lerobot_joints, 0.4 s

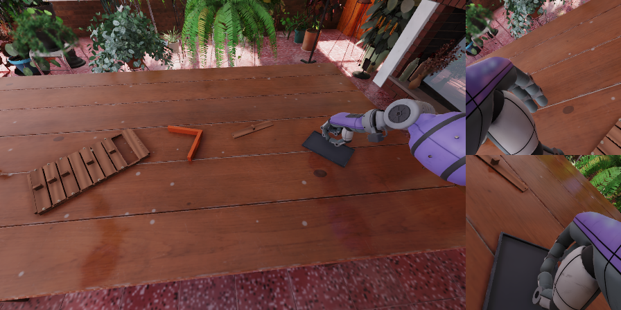R joints 68 60 -39 79 83 -47 -24, 588 -371 24, 8 4 -100, 90 44 9, 0, tips 18 40 105, 19 54 107, 6 45 62, -10 43 56. L joints 92 61 -20 68 56 -87 4, 575 538 247, -2 -5 -100, -96 -27 4, 58, tips 15 -10 124, 21 -83 125, 4 -83 125, -12 -84 122. Torso joints 358. Base. Head -5 50. Camera 183 -7 473, 64 -6 -77, -9 -100 0
{"right_j1.pos": 67.8, "right_j2.pos": 60.2, "right_j3.pos": -39.1, "right_j4.pos": 79.3, "right_j5.pos": 82.6, "right_j6.pos": -47.2, "right_j7.pos": -24.2, "right_grip.pos": 0, "right_thumb_x.pos": 17.6, "right_thumb_y.pos": 40.3, "right_thumb_z.pos": 105.1, "right_index_x.pos": 19.0, "right_index_y.pos": 53.5, "right_index_z.pos": 107.0, "right_middle_x.pos": 6.2, "right_middle_y.pos": 44.9, "right_middle_z.pos": 62.5, "right_ring_x.pos": -10.0, "right_ring_y.pos": 42.8, "right_ring_z.pos": 55.6, "left_j1.pos": 92.3, "left_j2.pos": 60.6, "left_j3.pos": -20.4, "left_j4.pos": 67.8, "left_j5.pos": 55.7, "left_j6.pos": -87.2, "left_j7.pos": 4.4, "left_grip.pos": 60, "left_thumb_x.pos": 15.0, "left_thumb_y.pos": -10.2, "left_thumb_z.pos": 123.9, "left_index_x.pos": 20.7, "left_index_y.pos": -82.7, "left_index_z.pos": 125.2, "left_middle_x.pos": 3.5, "left_middle_y.pos": -82.8, "left_middle_z.pos": 124.7, "left_ring_x.pos": -12.5, "left_ring_y.pos": -83.6, "left_ring_z.pos": 121.8, "t1.pos": 357.9, "forward.pos": 0.0, "left.pos": 0.0, "turn_left.pos": 0.0, "pan.pos": -5.2, "tilt.pos": 50.1}

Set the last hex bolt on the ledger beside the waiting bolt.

{"right_j1.pos": 75.1, "right_j2.pos": 56.2, "right_j3.pos": -41.8, "right_j4.pos": 86.9, "right_j5.pos": 65.4, "right_j6.pos": -53.6, "right_j7.pos": 1.2, "right_grip.pos": 0, "right_thumb_x.pos": 17.8, "right_thumb_y.pos": 43.3, "right_thumb_z.pos": 103.7, "right_index_x.pos": 20.0, "right_index_y.pos": 50.5, "right_index_z.pos": 106.0, "right_middle_x.pos": 6.2, "right_middle_y.pos": 44.9, "right_middle_z.pos": 62.4, "right_ring_x.pos": -10.7, "right_ring_y.pos": 42.4, "right_ring_z.pos": 56.0, "left_j1.pos": 92.3, "left_j2.pos": 60.7, "left_j3.pos": -20.4, "left_j4.pos": 67.8, "left_j5.pos": 55.7, "left_j6.pos": -87.2, "left_j7.pos": 4.3, "left_grip.pos": 60, "left_thumb_x.pos": 14.8, "left_thumb_y.pos": -10.0, "left_thumb_z.pos": 123.9, "left_index_x.pos": 20.7, "left_index_y.pos": -82.9, "left_index_z.pos": 125.2, "left_middle_x.pos": 3.6, "left_middle_y.pos": -82.8, "left_middle_z.pos": 124.7, "left_ring_x.pos": -12.4, "left_ring_y.pos": -84.3, "left_ring_z.pos": 121.8, "t1.pos": 357.9, "forward.pos": 0.0, "left.pos": 0.1, "turn_left.pos": 0.0, "pan.pos": -5.1, "tilt.pos": 50.1}
